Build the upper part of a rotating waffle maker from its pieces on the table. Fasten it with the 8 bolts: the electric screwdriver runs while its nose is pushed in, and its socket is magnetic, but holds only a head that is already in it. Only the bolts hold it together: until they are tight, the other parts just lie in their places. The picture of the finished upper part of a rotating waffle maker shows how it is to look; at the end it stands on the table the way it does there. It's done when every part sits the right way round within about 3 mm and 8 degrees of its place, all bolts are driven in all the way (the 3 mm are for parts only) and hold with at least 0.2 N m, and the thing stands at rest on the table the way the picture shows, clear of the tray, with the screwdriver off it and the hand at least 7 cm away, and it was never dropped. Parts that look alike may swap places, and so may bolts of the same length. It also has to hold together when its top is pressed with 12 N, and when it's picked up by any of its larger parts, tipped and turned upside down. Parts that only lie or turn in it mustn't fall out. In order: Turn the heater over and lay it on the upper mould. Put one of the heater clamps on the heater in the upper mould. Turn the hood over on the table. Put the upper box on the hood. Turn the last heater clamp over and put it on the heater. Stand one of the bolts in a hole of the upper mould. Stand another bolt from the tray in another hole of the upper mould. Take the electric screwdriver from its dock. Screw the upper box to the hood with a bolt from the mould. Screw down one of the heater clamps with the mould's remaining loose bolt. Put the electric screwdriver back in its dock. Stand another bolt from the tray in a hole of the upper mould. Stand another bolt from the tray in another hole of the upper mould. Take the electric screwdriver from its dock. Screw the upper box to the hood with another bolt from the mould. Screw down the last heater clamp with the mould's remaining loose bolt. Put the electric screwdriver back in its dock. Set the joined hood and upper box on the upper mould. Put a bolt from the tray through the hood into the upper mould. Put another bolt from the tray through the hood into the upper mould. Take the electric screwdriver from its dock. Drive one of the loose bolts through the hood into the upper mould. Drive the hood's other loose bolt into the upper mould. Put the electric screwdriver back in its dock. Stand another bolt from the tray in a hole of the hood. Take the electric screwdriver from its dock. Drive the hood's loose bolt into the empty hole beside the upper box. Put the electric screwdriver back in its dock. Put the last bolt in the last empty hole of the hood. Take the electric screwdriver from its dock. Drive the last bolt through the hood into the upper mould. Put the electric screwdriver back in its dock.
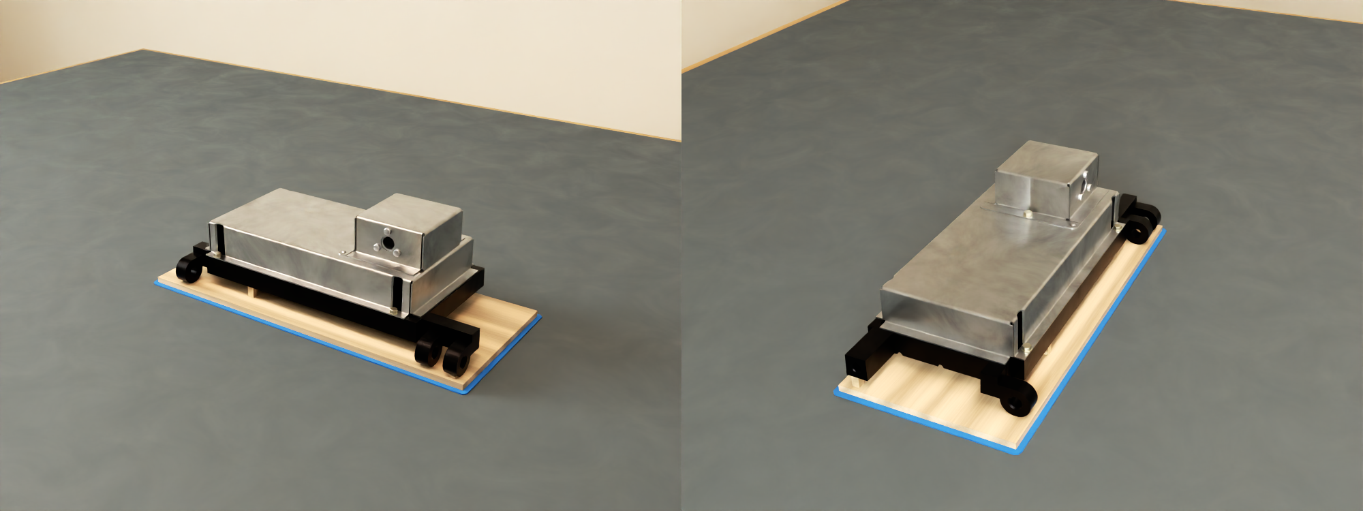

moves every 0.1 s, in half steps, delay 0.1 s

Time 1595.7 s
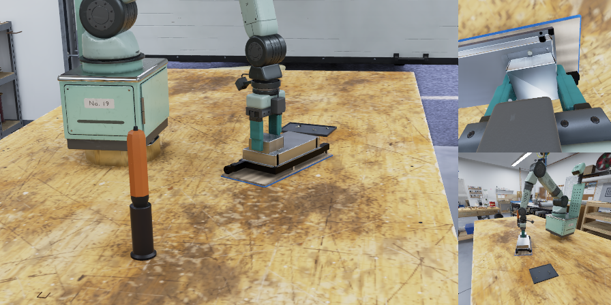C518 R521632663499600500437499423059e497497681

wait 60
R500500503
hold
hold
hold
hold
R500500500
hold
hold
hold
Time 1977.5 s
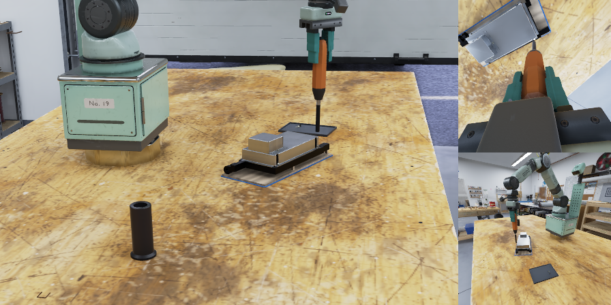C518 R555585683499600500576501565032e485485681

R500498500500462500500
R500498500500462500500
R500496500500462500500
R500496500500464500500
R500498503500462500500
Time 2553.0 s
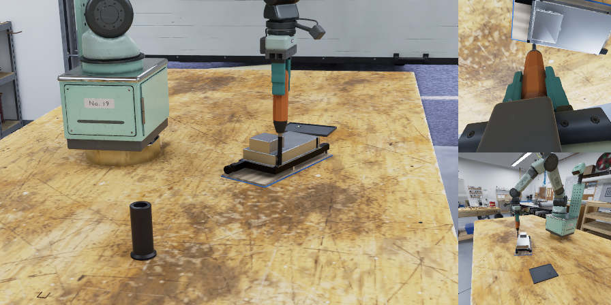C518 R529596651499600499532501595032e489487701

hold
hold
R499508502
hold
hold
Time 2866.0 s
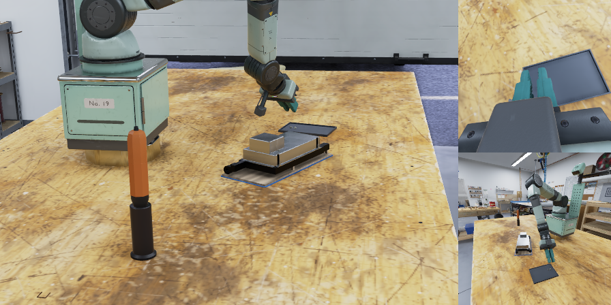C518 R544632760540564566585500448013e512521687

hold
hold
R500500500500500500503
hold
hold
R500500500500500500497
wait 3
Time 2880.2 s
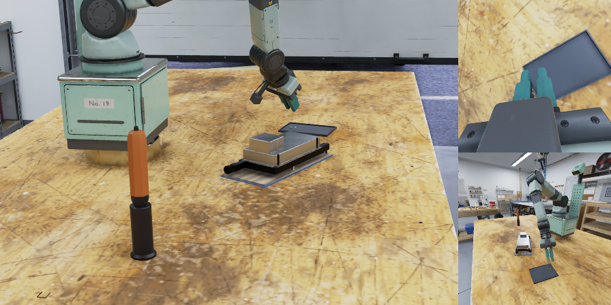C518 R545632759534576555568520430012e510516691

R501508498494528529500
R501508498494528526500
R500508497492528525500
R500510497492528525500
R500510497492530525505
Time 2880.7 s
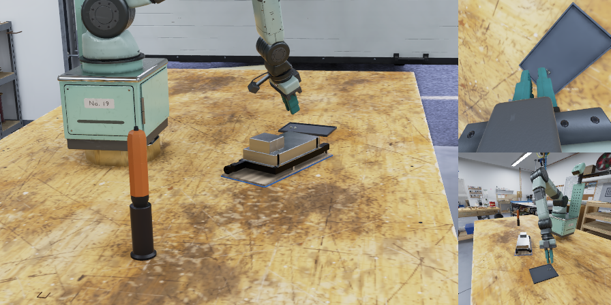C518 R545634759526586543542530414012e508512700

R501508498491532524500
R501508498489530522500
R500508500489532522500
R500508500489532520500
R500508500490532518500
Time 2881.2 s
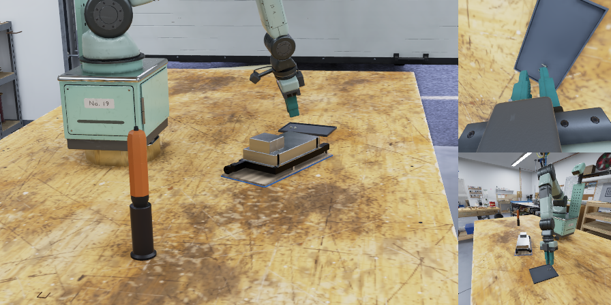C518 R545636759518594529509528404017e505510715

R501508498488532518500
R501508498488534518500
R501508498487534515500
R500510497487534515500
R500510500486532514500
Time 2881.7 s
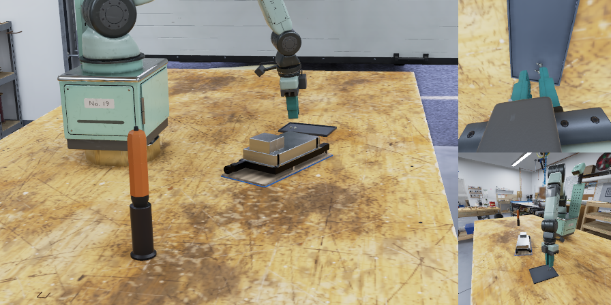C518 R545639758508599513473515405017e501512730

R500510500486534514500
R500510500485532511500
R500516500487528510500
R500520500488524508500
R500522497493516505500
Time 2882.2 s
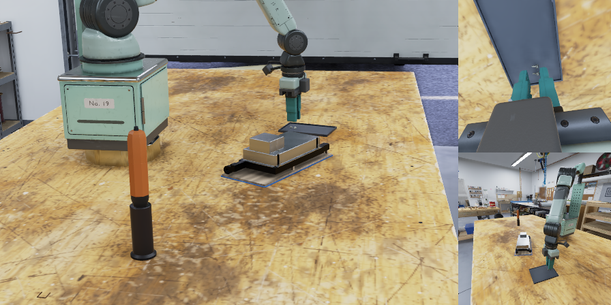C518 R545642758501600502450502413017e498519742

R501518498496506502500
hold
R499504502500500500500
hold
R500500500
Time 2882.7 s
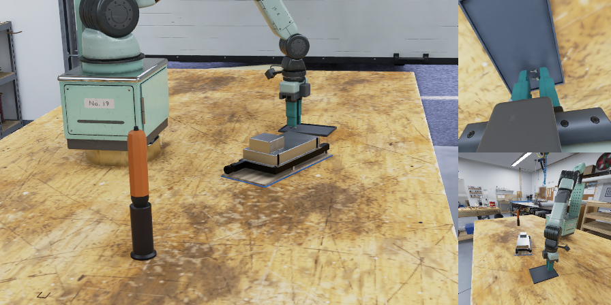C518 R545645758500600500448500415017e498521744

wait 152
R500502500
R499504502500498500500
R499506502500496500500
R499508502
R500508500
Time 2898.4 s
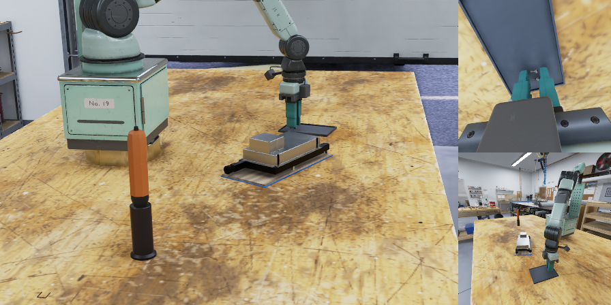C518 R545646758500600500449500414017e498522744

R500508500
R500508500
R500508500
hold
hold
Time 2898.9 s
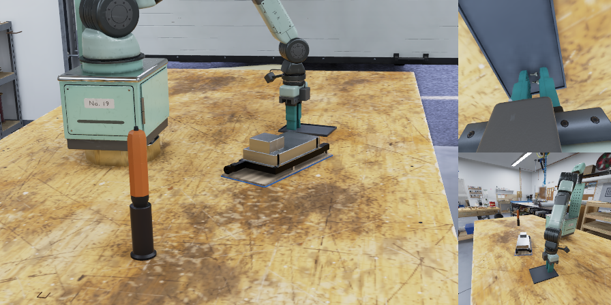C518 R545647758500600500449500414017e499523744

hold
hold
hold
hold
hold
hold
hold
hold
hold
hold
hold
hold
hold
hold
hold
hold
hold
hold
hold
R500500500
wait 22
R502500501
hold
hold
hold
hold
hold
hold
hold
hold
hold
hold
hold
hold
hold
hold
hold
hold
hold
hold
R501500498500500500497
hold
hold
R499502502500500500497
hold
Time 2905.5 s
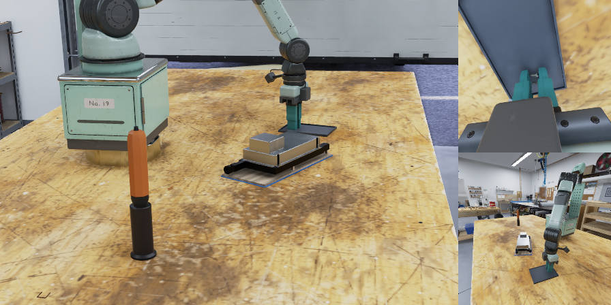C518 R546647758500600500449500414011e499523744

R499500502500500500497
hold
hold
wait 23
R500498500
R500494500
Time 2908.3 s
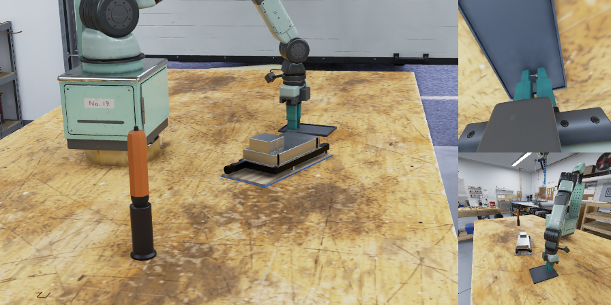C518 R546647758500600500449500414011e499523744

R503488505
R507484511
R510488519
R512498523500502500500
R512506520
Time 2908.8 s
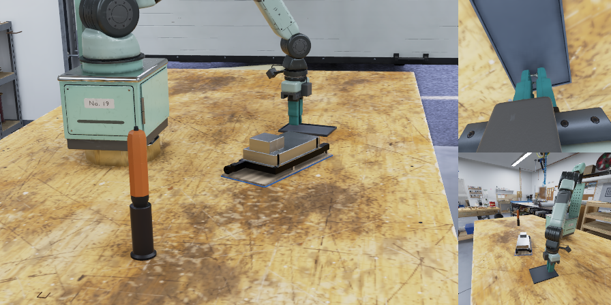C518 R547645762500600500449500414011e498523745

R510508516
hold
hold
R500500500
hold
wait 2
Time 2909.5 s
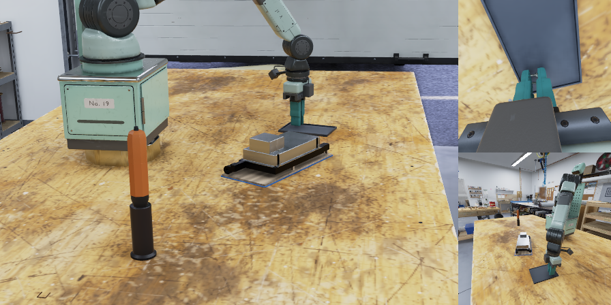C518 R549646764500600500449500414011e498525746

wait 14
R500502500
R500504500
R500506500
R502506501
R502506501
R500504500
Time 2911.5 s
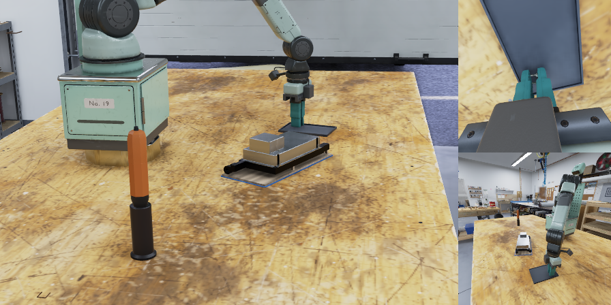C518 R549647764500600500449500414011e499527747

R500504500
R500504500
R500500500
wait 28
R500500500500500500506
hold
hold
hold
hold
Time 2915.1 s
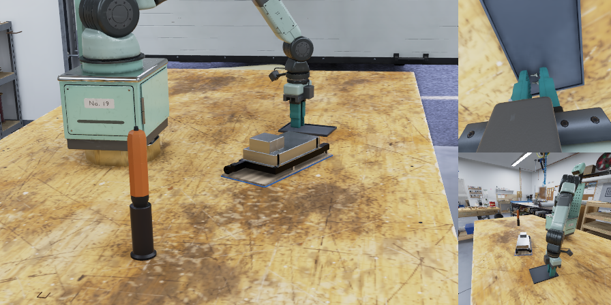C518 R549647764500600500449500414017e499527747

hold
hold
hold
hold
hold
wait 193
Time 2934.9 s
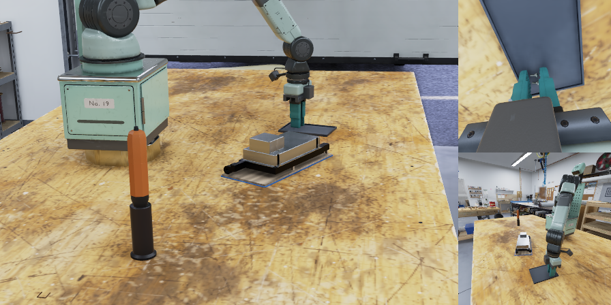C518 R549647764500600500449500414017e499527747

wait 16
R500498500
R499492502500498500500
R499486502504492498500
R500484500508486496500
R501484498511478493500
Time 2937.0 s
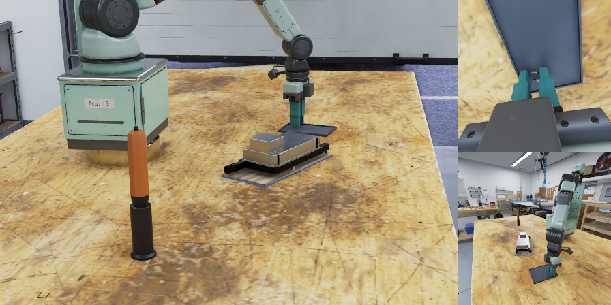C518 R549645764502600504455504411017e499524745

R500486500513472490497
R499488502514468486500
R500488500514468486500
R500488500514466486500
R500490500513468485500
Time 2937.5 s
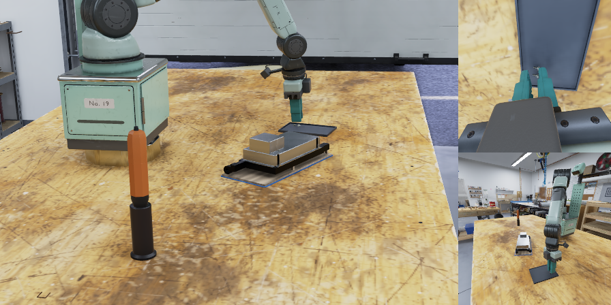C518 R549642764511598518485520403014e502517733

R500490500511468483500
R499490502511468483500
R500488500512468482503
R500488500512468482500
R500488500511468480500
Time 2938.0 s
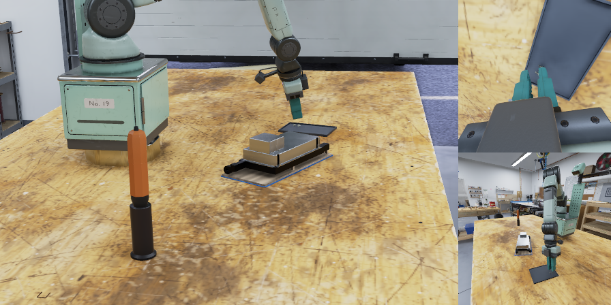C518 R549639764519593531514529405017e507514718

R499490502509470479497
R499490502509470476500
R499490502509472476497
R497490503509472476500
R497490503506472477500
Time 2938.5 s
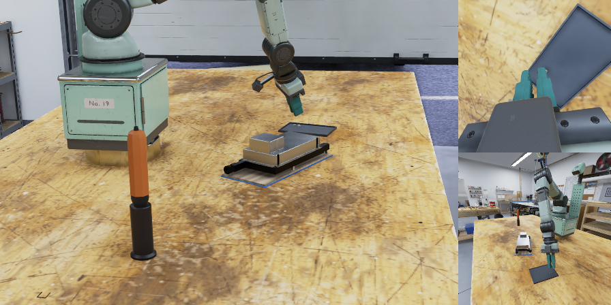C518 R548636765528585544544529415011e510516704

R499490502508472475500
R500488503506472474500
R500490500506474474500
R497490503506474471500
R497492503506474471500
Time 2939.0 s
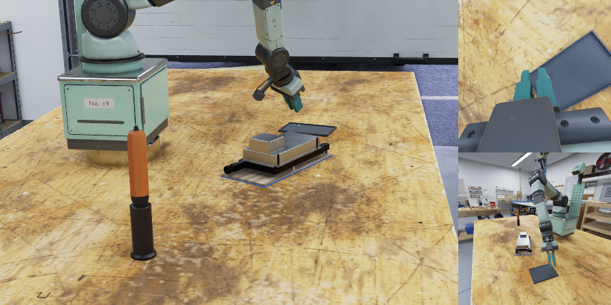C518 R548633765535575556569519431011e511519695

R499490504506476471500
R499492502504478473500
R497496503503480474500
R499502502502486478500
R499504502501492486500
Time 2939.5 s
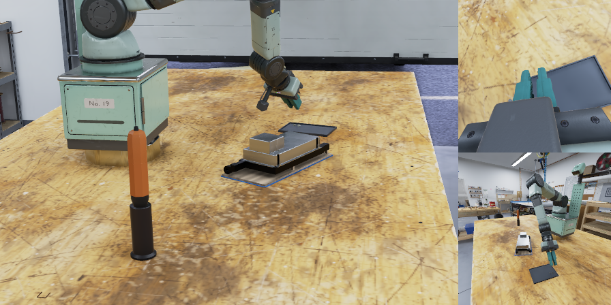C518 R548632766540564565584502446011e513522691

R499504502501496493500
hold
R500500500
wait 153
R500496500499500502500
R503492500499502504500
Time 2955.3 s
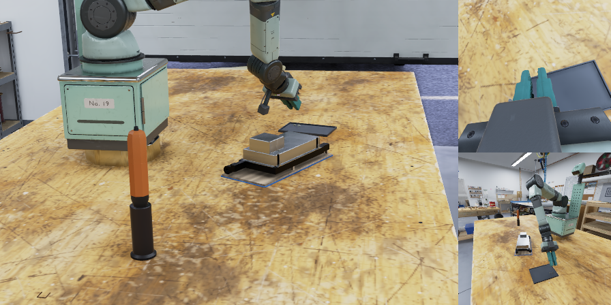C518 R547632766541563566585500447011e513523691

R503492500500508510500
R501494498499514517500
R501498498497518526500
R503504497496522530500
R504508495496524530500
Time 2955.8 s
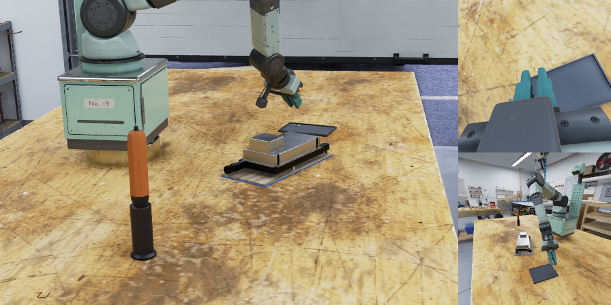C518 R548631766538570561578512438011e511519693

R503508497496526530500
R503508497494526529500
R501508498494526529500
R500508500494528526500
R501508498492528525500
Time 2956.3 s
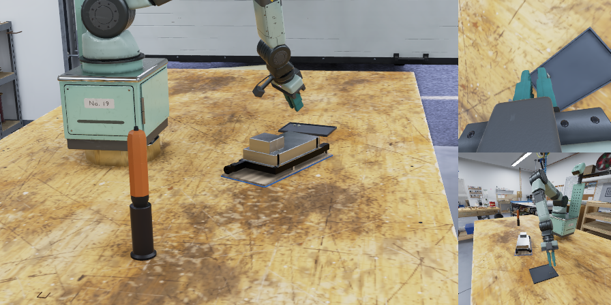C518 R549633765530582548553528420011e510515700

R501508498492530525500
R503508497492530525505
R501508498491530524500
R501508498491530524500
R500508500489532522500
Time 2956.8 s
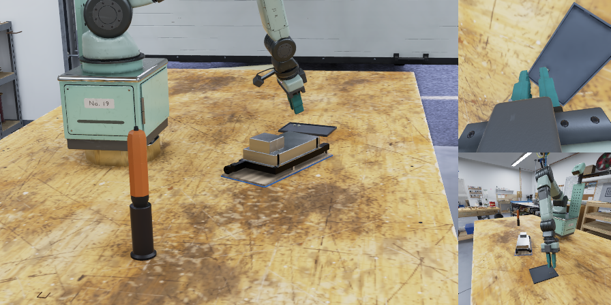C518 R549636765522591535522530407016e507513713

R501508498489532520500
R500506500489532520500
R501508498489532520500
R501510498488534518500
R501510498486534517500
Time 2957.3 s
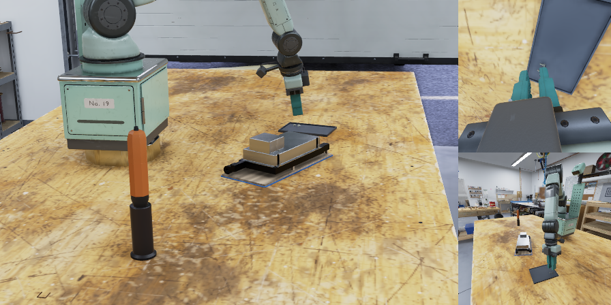C518 R549638764513597521489522403016e502513729

R500510500487534515500
R498510499486532514500
R498510499484534513500
R500510500485534511500
R500514500487528510500
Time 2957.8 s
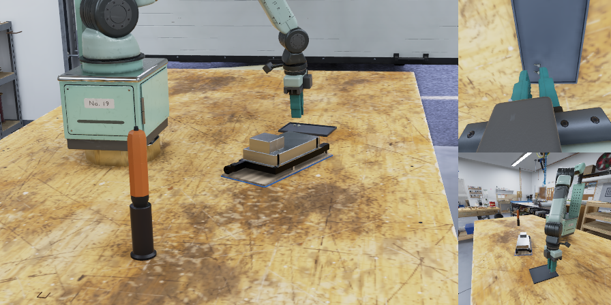C518 R549640764504600506458507410016e498519743

R500518500488522508500
R502520501493514505500
R500518500497508503500
hold
hold
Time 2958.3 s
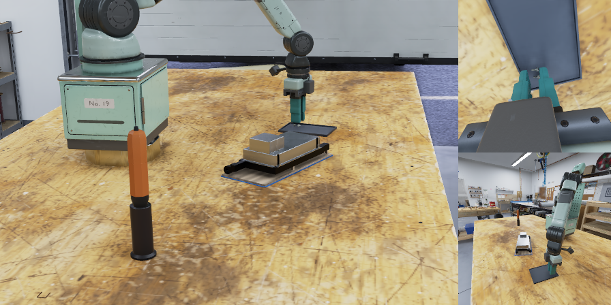C518 R549645764500600500447500415016e497525747

hold
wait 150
R500502500
R500504500501496498500
R500506500503492497500
R500508500503492497500
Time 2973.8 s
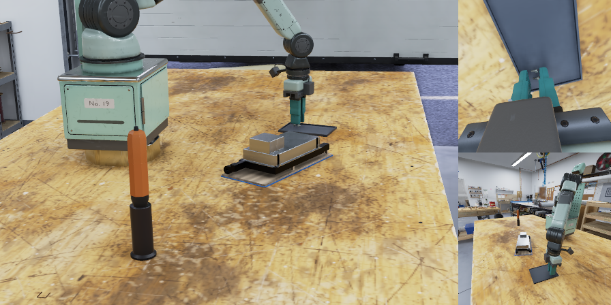C518 R549645764500600501449501414016e498525747

R500508500501494498500
hold
R501500498500498500500
hold
hold
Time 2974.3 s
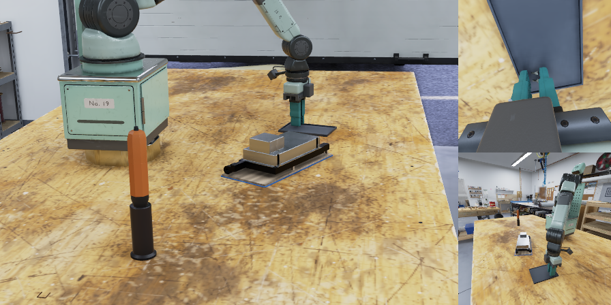C518 R549646764501600502452502412016e498525746

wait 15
R500502500
R500504500
R502506501
R502506501
R500506500
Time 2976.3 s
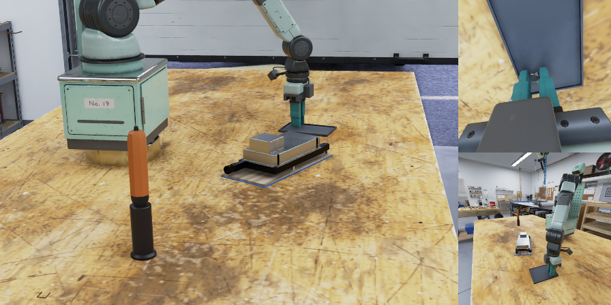C518 R549647764501600502452502412016e498526746

R500506500
R500506500
hold
R500500500
hold
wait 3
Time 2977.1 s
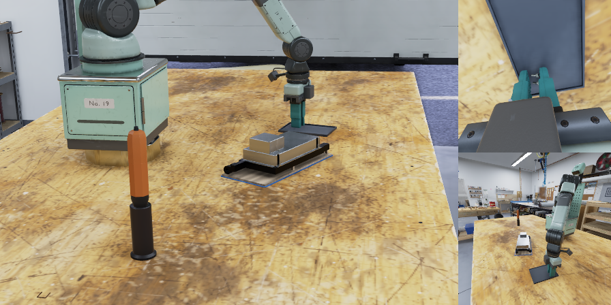C518 R549647764501600502452502412016e499526746

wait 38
R498502499
R498506499
hold
hold
hold
hold
hold
hold
hold
hold
hold
hold
hold
hold
hold
hold
hold
hold
hold
hold
hold
hold
R498504499
R500502500
hold
R500500500
hold
hold
hold
hold
hold
hold
hold
hold
hold
hold
hold
hold
hold
hold
hold
hold
hold
hold
R500504500
R498506499
hold
R498508499
hold
hold
hold
hold
R498508499500500500497
hold
hold
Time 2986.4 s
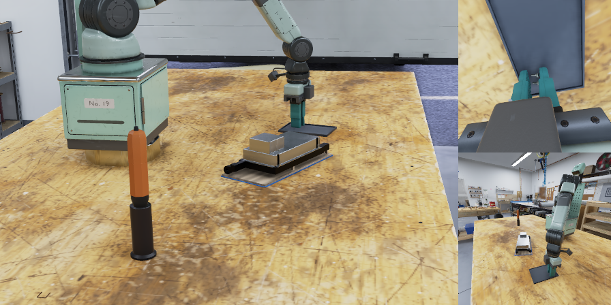C518 R549647764501600502452502412014e499526746

R500508500501500498497
hold
R502508501501500498497
hold
hold
